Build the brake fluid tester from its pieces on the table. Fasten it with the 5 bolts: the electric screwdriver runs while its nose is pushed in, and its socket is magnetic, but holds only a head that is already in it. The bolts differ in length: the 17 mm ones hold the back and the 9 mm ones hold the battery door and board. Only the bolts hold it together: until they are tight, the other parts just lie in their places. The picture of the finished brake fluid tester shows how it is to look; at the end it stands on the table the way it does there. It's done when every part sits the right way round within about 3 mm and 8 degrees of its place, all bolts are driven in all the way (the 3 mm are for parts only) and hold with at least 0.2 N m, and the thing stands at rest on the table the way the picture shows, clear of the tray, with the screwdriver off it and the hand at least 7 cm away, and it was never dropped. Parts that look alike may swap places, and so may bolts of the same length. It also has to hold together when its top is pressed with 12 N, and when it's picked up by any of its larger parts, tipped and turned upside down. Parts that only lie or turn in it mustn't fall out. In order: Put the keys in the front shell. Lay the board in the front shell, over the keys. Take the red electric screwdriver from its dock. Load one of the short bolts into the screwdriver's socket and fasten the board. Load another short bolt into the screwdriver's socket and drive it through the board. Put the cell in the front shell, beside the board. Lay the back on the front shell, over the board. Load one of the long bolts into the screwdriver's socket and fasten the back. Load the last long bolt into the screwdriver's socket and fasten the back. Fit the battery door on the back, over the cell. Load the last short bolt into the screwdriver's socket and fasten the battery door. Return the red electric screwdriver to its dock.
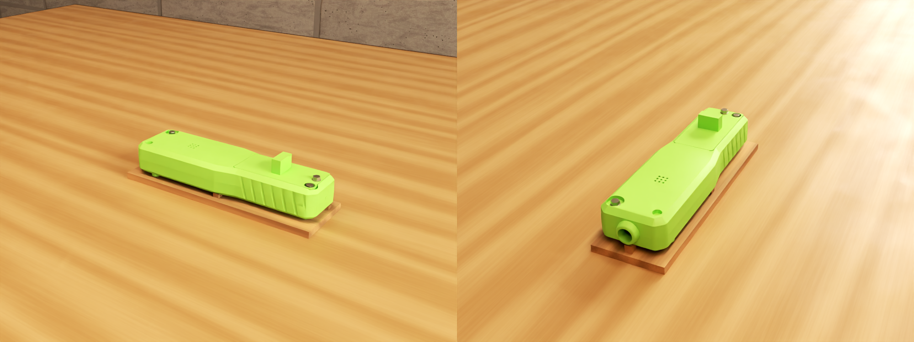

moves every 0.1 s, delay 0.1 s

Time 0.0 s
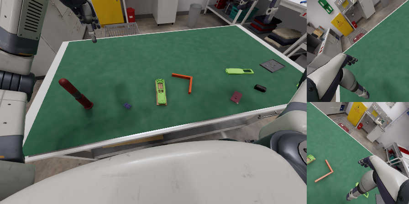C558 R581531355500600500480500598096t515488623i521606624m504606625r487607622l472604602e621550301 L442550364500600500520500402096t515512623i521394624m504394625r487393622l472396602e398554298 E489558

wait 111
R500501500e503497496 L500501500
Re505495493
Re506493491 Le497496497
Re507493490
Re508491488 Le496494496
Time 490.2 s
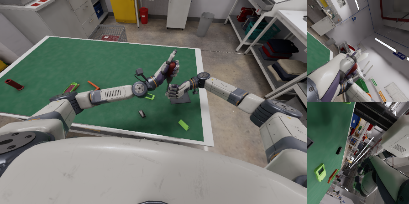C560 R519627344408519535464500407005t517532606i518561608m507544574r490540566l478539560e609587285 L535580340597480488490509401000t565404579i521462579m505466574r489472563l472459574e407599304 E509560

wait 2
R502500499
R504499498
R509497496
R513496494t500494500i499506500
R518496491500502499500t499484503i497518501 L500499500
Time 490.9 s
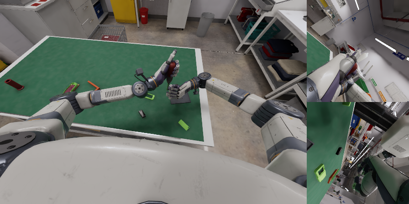C560 R522626342408520535464501407006t517531606i518562608m507544574r490540566l478539560e611586283 L535580340597480488490510401000t565404579i521462579m505466574r489472563l472459574e407599304 E509560

R518496490500504498500t498482511i497525515 L500497500
R512497490499508497500t498477517i498532517 L498490501
R502498490499511495500t499472512i500523510 L495481502500501501500
R495500490498514494500t502478505i501511501e518490482 L491469505501503501500
R491502490497517493500t500489500i500505499 L487461508501504501500
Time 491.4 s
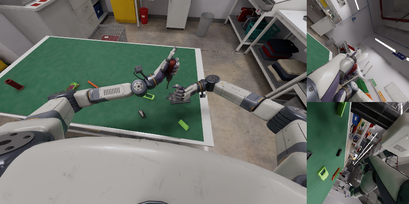C560 R527625338415525547452502412062t515496624i515602625m507544574r490540566l478539560e621583274 L533575341597480487488509401000t565404579i521462579m505466574r489472563l472459574e404593307 E509560

R489503491496518493500t499495499i500503499 L482460510500504500500
R489502490496518493500 L479466512500505500500
R489502491496517493500 L476482514501507500500
R489502491496517494500 L475499516501508500500
R488502492495518494500 L478523515500506501500
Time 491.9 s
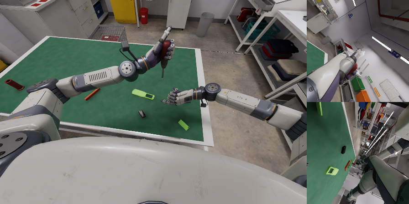C560 R523627335435538566430504429072t515487623i515605624m507544574r490540566l478539560e626579269 L525559346595480478480511403000t565404579i521462579m505466574r489472563l472459574e398585307 E509560

R488501492494518494500 L484538511500504500500
R488500491494517495500 L489546508500503500500
R488500491494517496500 L491547508e529546464
R488501492494518496500e474450544 L492545507501502500500e524531472
R489502494494518495500 L492543505501502500500
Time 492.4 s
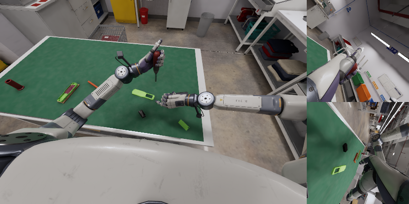C560 R517628330465551579410505456072t515487623i515606624m507544574r490540566l478539560e620556285 L516580352594480471472510404000t565404579i521462579m505466574r489472563l472459574e411617284 E509560

R490503494493518495500 L493532503m500499495
R490502493493518495500e469485528 L496521502500501500500e507507492
R489502493493518496500 L499509501
R489502493492518497500e472501521 L500503500
R488502493492518497500
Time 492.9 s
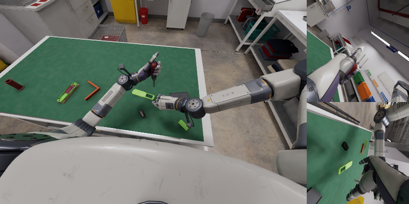C560 R512630327495562578401509486072t515487623i515606624m507544574r490540566l478539560e605549299 L514593353593479469470511405000t565404579i521462579m505466573r489472563l472459574e415622279 E509560

R488502493492518498500
R488501494493517499500
R488501494492518499500
R488501494492518499500
R488502494492518500500
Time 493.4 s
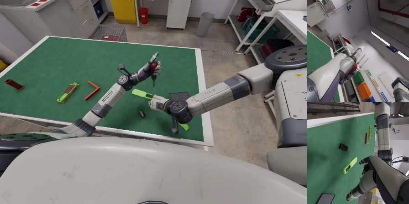C560 R507631324520573566402512516072t515487623i515606624m507544574r490540566l478539560e591552307 L514593353593479469470511405000t565404579i521462579m505466573r489472563l472459574e415621279 E509560

R489502494492518500500e474509510
R489502495493518501500e472502510 Le499499501
R489502496493517501500
R489501496493518502500
R490503494492518502500e482511504
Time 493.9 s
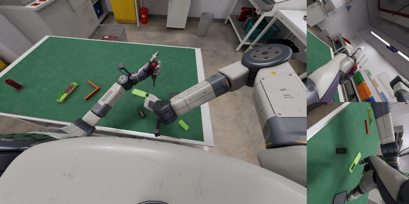C560 R503632320537581546412515544072t515487623i515606624m507544574r490540566l478539560e578556311 L514593353593479469470511405000t565404579i521462579m505466573r489472563l472459574e415621279 E509560

R490501495493518503500
R490502496493517503500
R490503495493517504500
R491502495493518504500
R491502495494518504500
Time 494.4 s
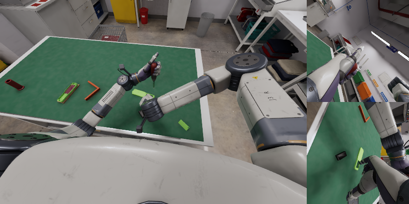C560 R498634317543588522429518568072t515487623i515606624m507544574r490540566l478539560e571563312 L514593353593479469470511405000t565404579i521462579m505466573r489472563l472459574e415621279 E509560

R491502496494518505500e489512500
R490503495494517505500
R491502495495517505500
R491502494495518506500
R492503495495518506500
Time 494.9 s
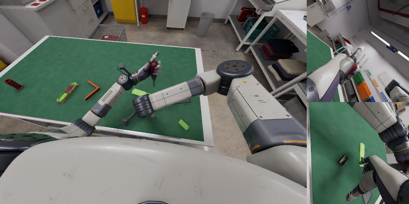C560 R493634314539592501450521584072t515487623i515606624m507544574r490540566l478539560e567568312 L514592353593479469470511405000t565404579i521462579m505466573r489472563l472459574e415621279 E509560

R492503495495518506500
R492503495496518507500
R492503494497517507500e497512496
R492503494497517507500
R492503494497518507500
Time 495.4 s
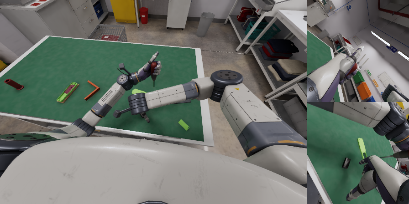C560 R488637310523595481479524595072t515487623i515606624m507544574r490540566l478539560e564577309 L514593353593479469470511405000t565404579i521462579m505466573r489472563l472459574e415621279 E509560

R493503494497518507500
R493503493498518508500
R493502493499516508500
R493502494499515507500
R495501496499512505500
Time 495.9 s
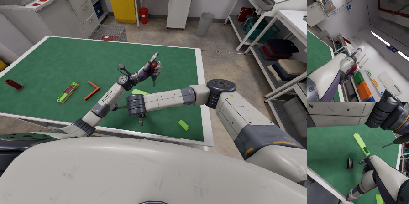C560 R484638307503596473505527596072t515487623i515606624m507544574r490540566l478539560e564586306 L514593353593479469470511405000t565404579i521462579m505466573r489472563l472459574e415621279 E509560

R496501497500508503500
R498501498500504502500
hold
R500500499500500500500
hold
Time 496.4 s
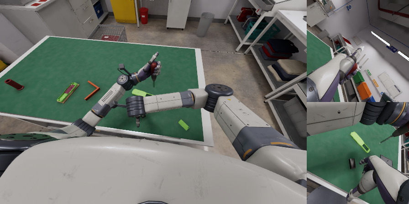C560 R482639306496596473514528595072t515487623i515606624m507544574r490540566l478539560e563588305 L514593353593479469470511405000t565404579i521462579m505466573r489472563l472459574e415621279 E509560

hold
R500500500
B500502500
B500506500
B500513500
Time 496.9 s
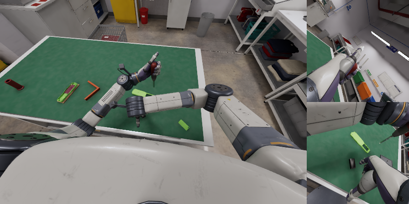C560 R482639306496596473514528595072t515487623i515606624m507544574r490540566l478539560e562588305 L514593353593479469470511405000t565404579i521462579m505466573r489472563l472459574e414621279 E509560

B500520500
B500527500
B500534500
B500540500
B500546499
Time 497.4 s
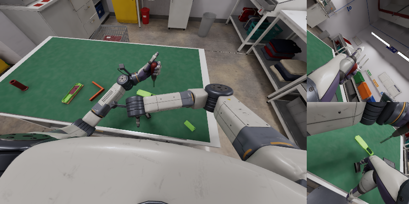C560 R482639306496596473514528595072t515487623i515606624m507544574r490540566l478539560e560588305 L514593353593479469470511405000t565404579i521462579m505466573r489472563l472459574e413621280 E509560

B500551499
B499556500
B499561500
B500564499
B500568499
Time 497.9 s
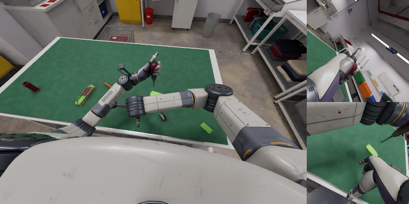C560 R482639306496596473514527595072t515487623i515606624m507544574r490540566l478539560e559588306 L514593353593479469470511405000t565404579i521462579m505466573r489472563l472459574e411621280 E509560

B499570500
B499572500
B499574499
B499576499
B499575500
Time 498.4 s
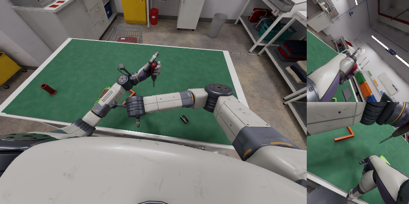C560 R482639306496596473514528595072t515487623i515606624m507544574r490540566l478539560e563588305 L514593353593479469470511405000t565404579i521462579m505466573r489472563l472459574e415621279 E509560

B499575500
B499574499
B500572499
B500569500
B499566500
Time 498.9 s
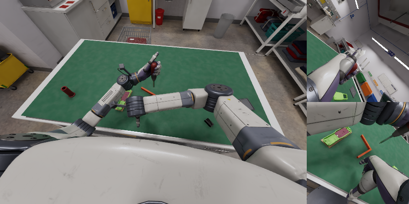C560 R482639306496596473514527595072t515487623i515606624m507544574r490540566l478539560e560588306 L514593353593479469470511405000t565404579i521462579m505466573r489472563l472459574e412621280 E509560

B498561500
B499557499
B500554499
B500549500
B499542500
